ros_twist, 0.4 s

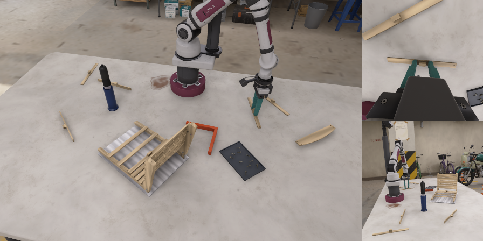R 123 322 17, 0 -1 -100, 97 25 -1, 30. Camera 993 191 765, -69 -16 -70, -22 98 -1

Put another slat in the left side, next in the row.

twist: {linear: {x: 0.000, y: 0.000, z: 0.002}, angular: {x: 0.00, y: 0.00, z: 0.00}}
gripper: {position: 0.014}
